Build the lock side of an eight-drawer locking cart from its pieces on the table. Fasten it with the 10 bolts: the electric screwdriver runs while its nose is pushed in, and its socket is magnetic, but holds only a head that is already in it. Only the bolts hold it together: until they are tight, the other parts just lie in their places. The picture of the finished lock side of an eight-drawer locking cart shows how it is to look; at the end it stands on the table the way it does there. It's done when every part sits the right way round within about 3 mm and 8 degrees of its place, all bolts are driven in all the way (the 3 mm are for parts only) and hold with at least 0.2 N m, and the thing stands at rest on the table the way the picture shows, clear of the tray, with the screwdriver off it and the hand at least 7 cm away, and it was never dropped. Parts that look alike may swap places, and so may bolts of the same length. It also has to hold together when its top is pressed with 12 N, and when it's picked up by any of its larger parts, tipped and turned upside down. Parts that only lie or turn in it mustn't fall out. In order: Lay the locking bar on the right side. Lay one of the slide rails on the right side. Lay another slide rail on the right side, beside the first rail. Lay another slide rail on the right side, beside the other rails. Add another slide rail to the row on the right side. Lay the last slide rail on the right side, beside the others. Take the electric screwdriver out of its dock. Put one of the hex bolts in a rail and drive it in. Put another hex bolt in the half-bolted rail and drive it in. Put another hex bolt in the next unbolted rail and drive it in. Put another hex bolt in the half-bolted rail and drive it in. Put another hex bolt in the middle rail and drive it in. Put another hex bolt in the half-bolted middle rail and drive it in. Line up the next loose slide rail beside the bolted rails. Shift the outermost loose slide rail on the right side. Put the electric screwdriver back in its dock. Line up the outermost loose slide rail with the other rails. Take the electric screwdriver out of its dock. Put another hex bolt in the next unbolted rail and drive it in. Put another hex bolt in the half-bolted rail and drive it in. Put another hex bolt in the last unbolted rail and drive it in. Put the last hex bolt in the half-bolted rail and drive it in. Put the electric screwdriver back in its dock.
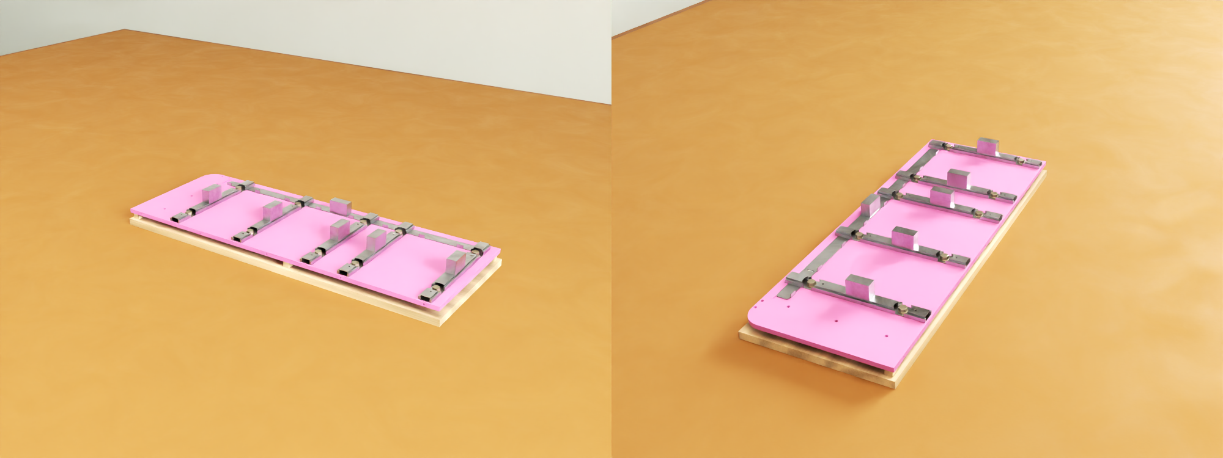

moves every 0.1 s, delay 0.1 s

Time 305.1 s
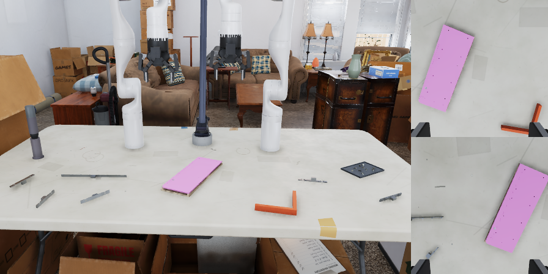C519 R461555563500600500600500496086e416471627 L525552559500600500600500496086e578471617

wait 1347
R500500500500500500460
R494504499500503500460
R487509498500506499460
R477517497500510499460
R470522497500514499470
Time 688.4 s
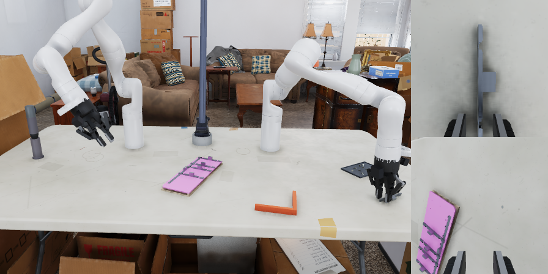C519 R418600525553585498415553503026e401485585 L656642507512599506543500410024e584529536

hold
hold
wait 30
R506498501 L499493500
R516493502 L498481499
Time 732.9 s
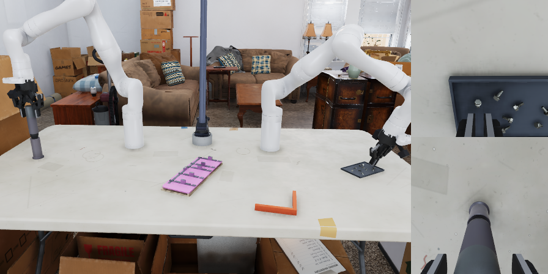C519 R315598598501600500401501515060e385484595 L678638572483594530412500452008e627518555

R500500500500500500460
R500500500500500500460
R500500500500500500460
R500500500500500500490
R500500500500500500490
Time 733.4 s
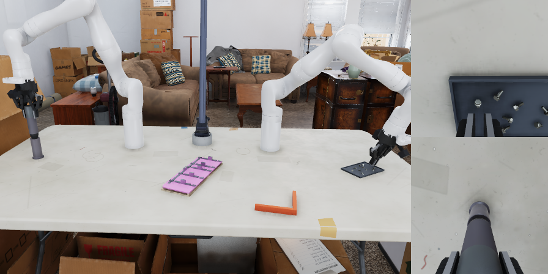C519 R315598598501600500401501515038e385484595 L678638572483594530412500452008e627518555

R500500500500500500490
hold
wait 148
L500501502497500498500
L499504503492499496500
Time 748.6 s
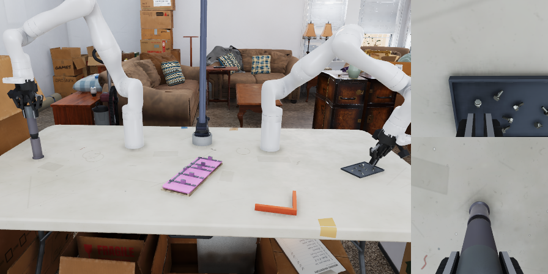C519 R315598598501600500401501515038e385484595 L678639572484594529412500453008e626517556

L499505503491499495500
L499505502492499496500
L499504501
L500504502
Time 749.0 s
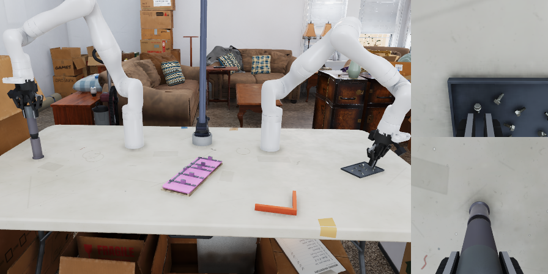C519 R315598598501600500401501515038e385484595 L677641573489598519413499451008e626512560

L499505499
L501505500500500499500
L501503500
hold
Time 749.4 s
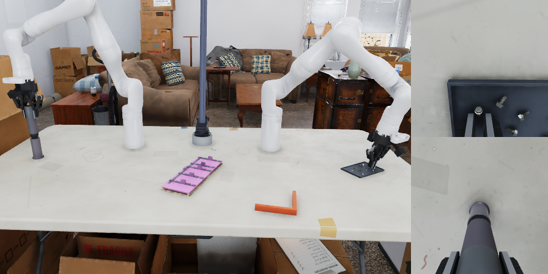C519 R315598598501600500401501515038e385484595 L677642573490598518413500451008e626512560

hold
hold
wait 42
L501502500500500500503
L501502500500500500497
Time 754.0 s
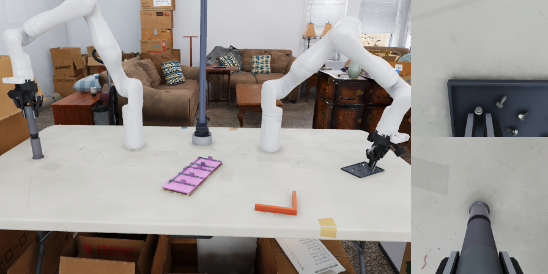C519 R315598598501600500401501515038e385484595 L677642573490598518413500451008e626512560

hold
L500502500500500500496
L499502500500500500504
L498502500500500501497
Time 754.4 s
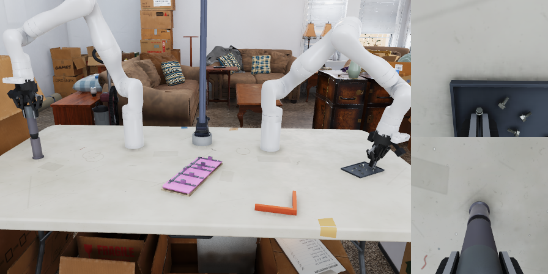C519 R315598598501600500401501515038e385484595 L678642573490598518413500451006e626511560

hold
hold
L499499500
hold
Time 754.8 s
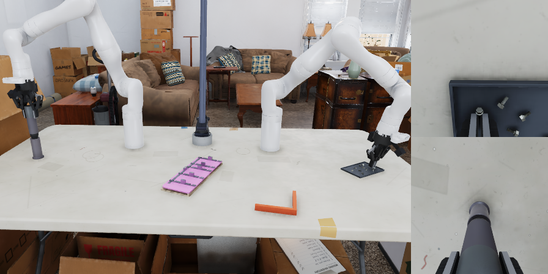C519 R315598598501600500401501515038e385484595 L678642573490598518413499451002e627512560

L500502500
hold
hold
hold
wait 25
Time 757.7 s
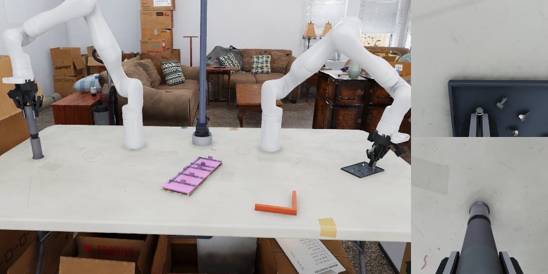C519 R315598598501600500401501515038e385484595 L678642573489598518413499451002e627512560

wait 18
R500496500 L500496501
R500489500e505498500 L500488502
R499481500 L499478501501503501500
R498475500 L497473500502508504500
R499467500 L491472498503513507500e491492503
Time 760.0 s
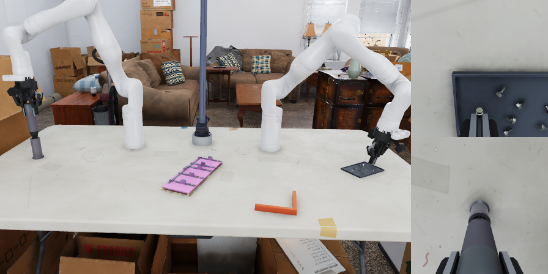C519 R315593598501600500401501515038e387483596 L677636574488598519411498454002e624508563

R500458500 L484473497504515509500
R502453496 L475479493504516510500
R505455490 L472485492503516510500
R512465478499500499500 L468493492503516511500
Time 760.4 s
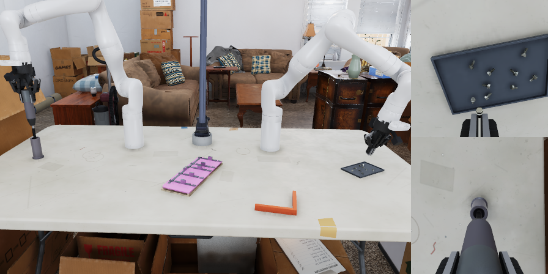C519 R315578598501600500401501515038e391480600 L671626572483595525405490471002e621505563

R520478467499501498500e515498497 L467496493503516512500
R526490458498500497500 L465498492503516512500
R527494457498500496500 L466499493502515512500
R526496458497500495500 L466499492501515512500
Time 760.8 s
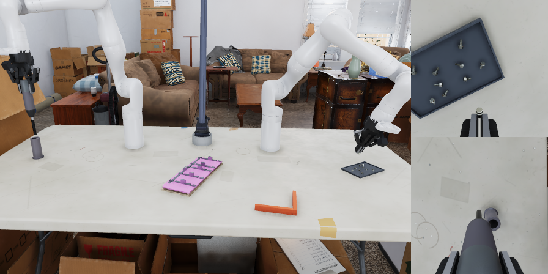C519 R323568585503600499401503516038e397478600 L657624569475591534403476493002e617504562

R526497458497500495500 L467499493501515513500e493504493
R526498458497500494500 L466498492501515513500
R526499459498500495500 L466498492501514513500
R525499460498501495500 L466498493500514513500
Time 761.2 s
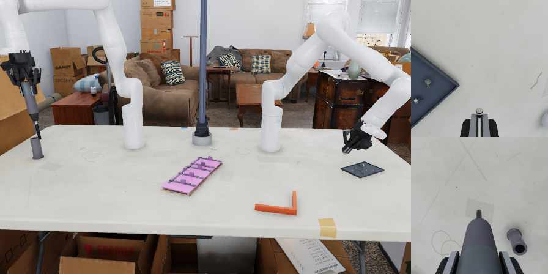C519 R334567568510599495402511516038e400479597 L643623565468585541410459514002e614505559

R526498460497501495500e506505487 L467499493500513514500
R528498462497500495500 L466498492500513514500
R532498464497500495500 L466498493499513515500
R535498467497500495500 L466498493499513515500
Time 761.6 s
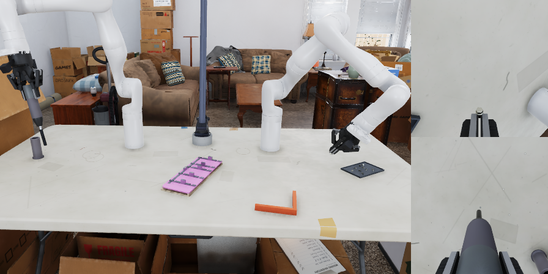C519 R345567551517598492403518516038e402481592 L629623562461578548424443531002e612507557

R537497469497500495500 L468499494499512515500
R540497472497500495500 L467498492498512515500
R542497474497501495500 L467497492498511515500
R544497478497501495500e517497504 L466497492498511516500e496509491
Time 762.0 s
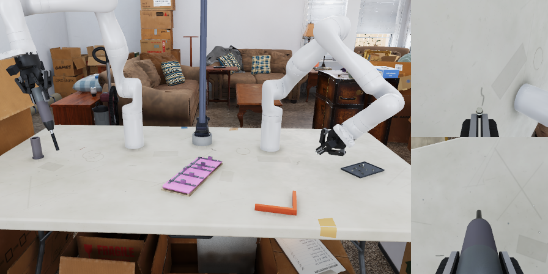C519 R361567538524596489405525516038e407481591 L615622559455570555445430545002e612509555

R545498482497500495500 L466498493498511516500
R546499486497500495500 L465498492498510516500
R548499489498500495500 L465497491497510516500
R549498493498500495500 L466498492497509517500
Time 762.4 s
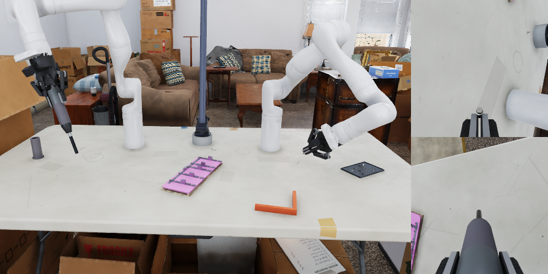C519 R383567530531594484407534515038e415478596 L598620555448560561474421556002e610514550

R548497496497500495500 L465497491497509517500
R548497500497500495500 L466498491497508517500
R549497504498501495500 L466497491496508517500
R548497507498501495500 L468498492496507517500
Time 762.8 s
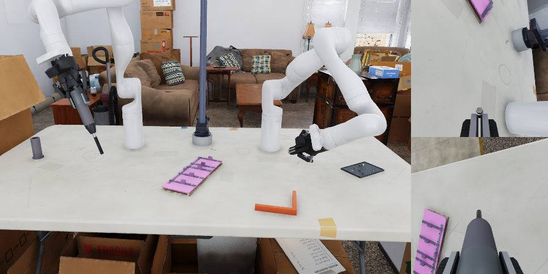C519 R403566528537591481409540515038e420475607 L584619551443550565501421562002e610519546

R548497508497500495500 L467498491496507518500e497517489
R546496510497500495500 L467498491496507518500
R546496514498500494500 L467497491495507518500
R544496518498500494500 L467497492495506518500
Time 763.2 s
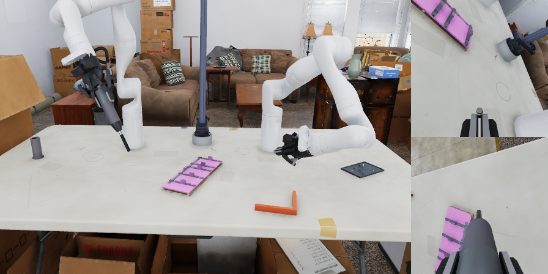C519 R421566532542588478412546514038e420472617 L571618548440541569524428565002e609525542

R544496520497500495500 L467498492496505518500
R544497521497500495500 L468498492496504518500
R544497521498500495500 L469498492495504518500
R544498522498500494500 L468498492495504518500
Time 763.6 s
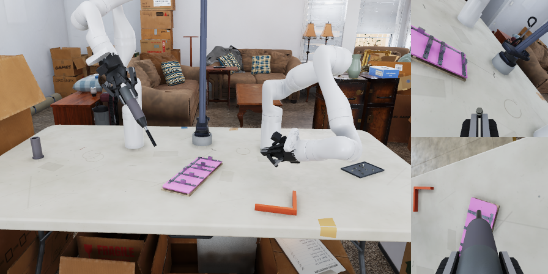C519 R442565541549583475416553512038e415470635 L556617544436528572550444566002e609535537

R544497524498500494500 L466497492495503518500
R542498527498500495500 L466498494495503518500
R539498528497500495500e477504528 L466499496494502519500e492522490
R538499528497500495500 L465499500494502519500
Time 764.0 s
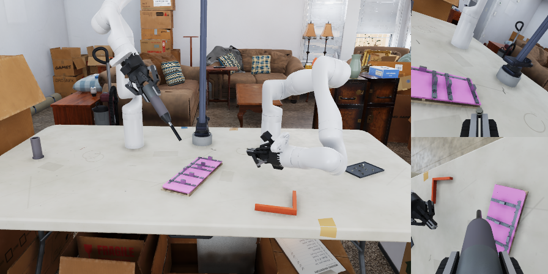C519 R458565550554580473420559511038e409471644 L544616541434519573564462567002e607542534

R538498528497500494500 L466498504495501518500
R538497528498500495500 L469498509495500518500
R538497528498500495500 L472498515495500517500
R534497525498500495500 L477499517496500514500
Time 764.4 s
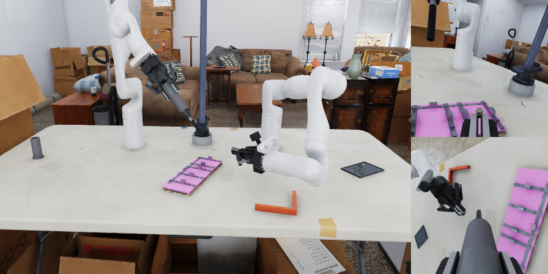C519 R476565563560574469424565510038e400473654 L528615543433505574573489568002e604552530

R528498521 L482499517497500509500
R518498513499500498500 L490499511498499505500
R508498506
L500500500
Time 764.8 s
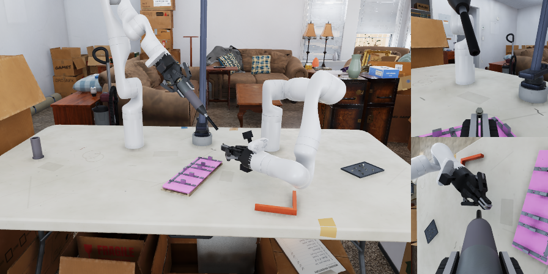C519 R486565571562572468427567509038e398473656 L521615549432500574574501568002e604554530

hold
R499498499500500499500
hold
R500499500
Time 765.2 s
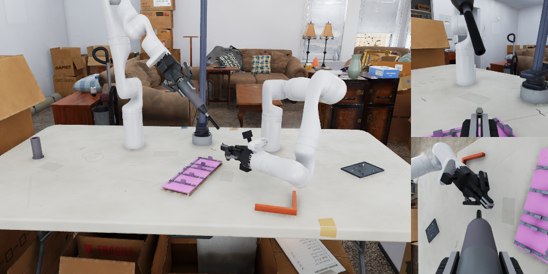C519 R486565571563571468427568509038e398473656 L522615549432500573573501568002e605553530

hold
hold
R499499500499500499500
hold
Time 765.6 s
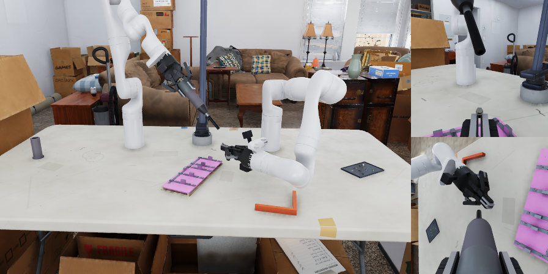C519 R486565571563571468427568509038e398473656 L522615549432500573573501568002e605553530

R500498500
hold
hold
hold
